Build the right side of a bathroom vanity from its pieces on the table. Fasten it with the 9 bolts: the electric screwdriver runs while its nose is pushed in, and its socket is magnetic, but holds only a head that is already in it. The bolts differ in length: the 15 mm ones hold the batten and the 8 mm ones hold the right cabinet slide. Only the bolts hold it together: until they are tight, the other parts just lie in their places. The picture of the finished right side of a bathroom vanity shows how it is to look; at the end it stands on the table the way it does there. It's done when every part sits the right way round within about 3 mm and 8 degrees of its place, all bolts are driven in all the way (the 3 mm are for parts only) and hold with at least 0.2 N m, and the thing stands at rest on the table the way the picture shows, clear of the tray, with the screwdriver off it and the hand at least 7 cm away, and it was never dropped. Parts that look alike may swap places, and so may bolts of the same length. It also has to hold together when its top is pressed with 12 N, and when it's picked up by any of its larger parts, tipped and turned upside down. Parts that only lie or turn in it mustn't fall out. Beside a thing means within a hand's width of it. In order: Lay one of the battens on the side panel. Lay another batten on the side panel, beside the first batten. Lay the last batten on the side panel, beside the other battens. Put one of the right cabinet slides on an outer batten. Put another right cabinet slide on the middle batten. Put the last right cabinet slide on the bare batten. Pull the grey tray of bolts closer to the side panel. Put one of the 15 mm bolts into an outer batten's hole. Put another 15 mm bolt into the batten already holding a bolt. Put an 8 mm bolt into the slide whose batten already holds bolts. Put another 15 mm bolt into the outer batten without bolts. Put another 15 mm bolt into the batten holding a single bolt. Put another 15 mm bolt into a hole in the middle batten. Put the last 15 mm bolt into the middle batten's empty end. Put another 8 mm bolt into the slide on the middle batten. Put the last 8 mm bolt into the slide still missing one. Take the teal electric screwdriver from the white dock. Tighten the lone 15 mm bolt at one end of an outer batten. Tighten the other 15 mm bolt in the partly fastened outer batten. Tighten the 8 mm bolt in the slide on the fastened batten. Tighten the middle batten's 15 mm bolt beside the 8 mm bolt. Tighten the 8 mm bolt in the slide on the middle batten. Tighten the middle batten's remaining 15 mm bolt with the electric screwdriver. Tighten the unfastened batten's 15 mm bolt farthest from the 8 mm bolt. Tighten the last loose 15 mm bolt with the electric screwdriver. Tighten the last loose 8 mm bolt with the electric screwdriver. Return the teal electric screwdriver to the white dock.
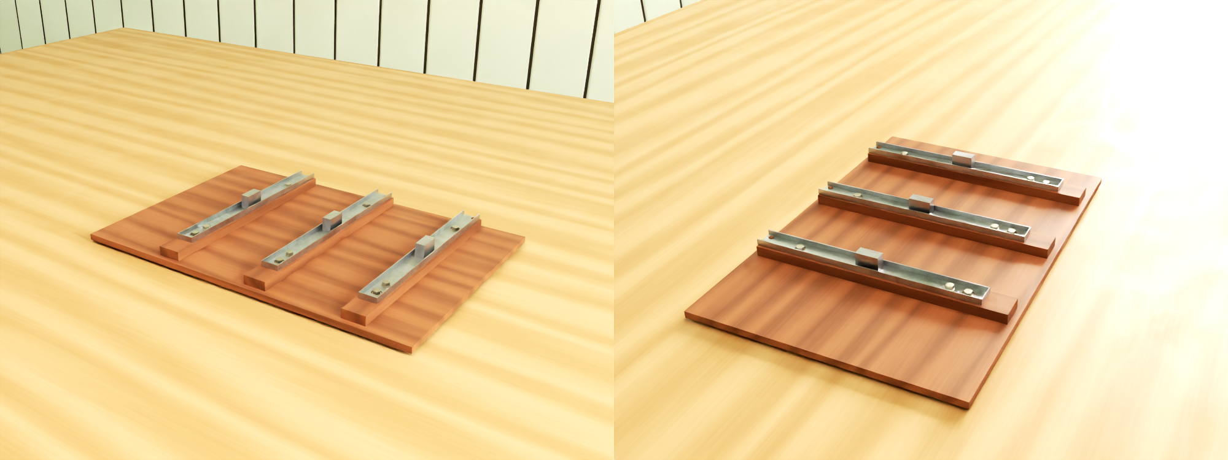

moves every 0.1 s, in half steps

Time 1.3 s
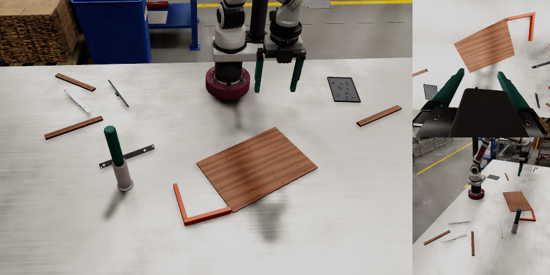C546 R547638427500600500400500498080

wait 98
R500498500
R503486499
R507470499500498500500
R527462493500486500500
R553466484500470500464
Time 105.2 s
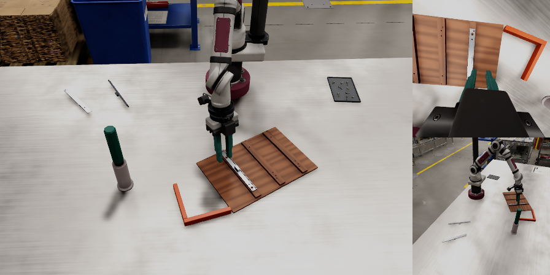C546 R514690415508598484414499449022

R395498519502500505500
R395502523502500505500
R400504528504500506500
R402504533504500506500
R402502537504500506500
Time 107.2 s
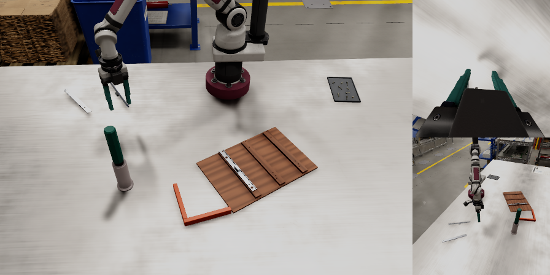C546 R432689472500600494414497449050

R460500594506500501500
R462500595506500501500
R468500597
R476506594504500500500
R485516588505500498500
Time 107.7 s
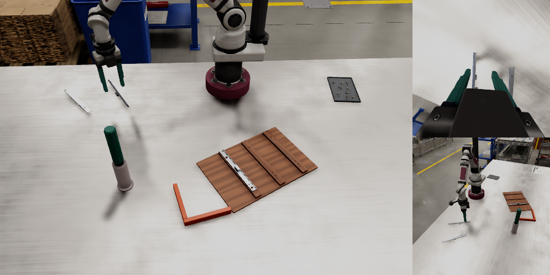C546 R423688497500600497414499449050

R490526572
R494532548504500500500
R498530523
R500516509
hold
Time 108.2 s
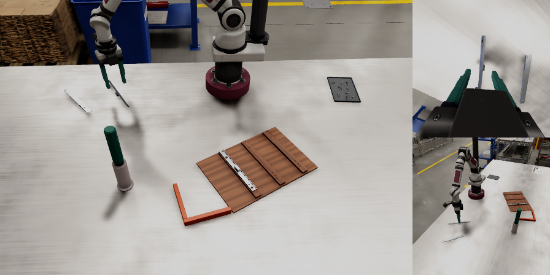C546 R421695510502600499414501449050

hold
hold
hold
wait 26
R503506499
R511516496500498500500
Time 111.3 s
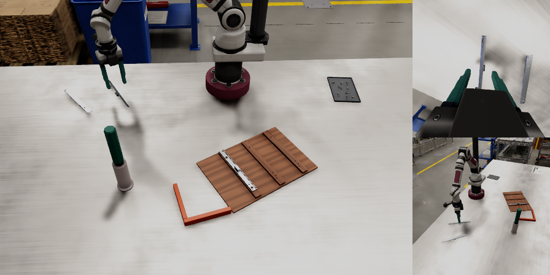C546 R422696510501600499414501449050

R521528492
R526538490500498500500
R524538491
R517530497
R514518504
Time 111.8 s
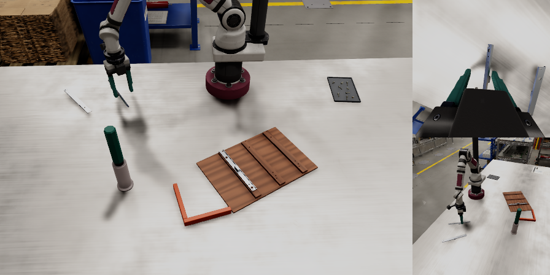C546 R427704508502600500415501448050

R512508508
R513500510
R517498512
R517498512
R515500511
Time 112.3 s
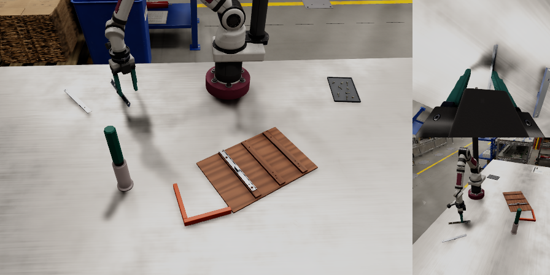C546 R430704510501600499415501448050

R512500508
hold
R502500501
hold
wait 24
R493498497
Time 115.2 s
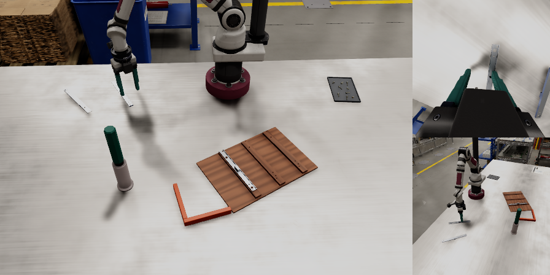C546 R432704511501600499415501448050

R484492491
R471492496
R461494509
R463504514
R477514512
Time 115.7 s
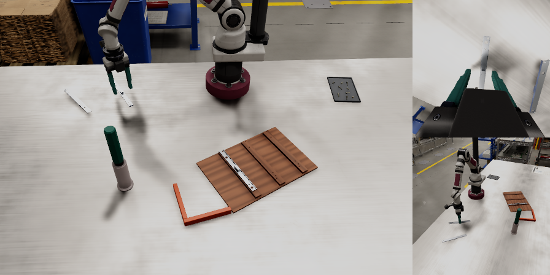C546 R425703512502600499415501448050

R489514506
hold
hold
R500500500500500500460
R500500500500500500460
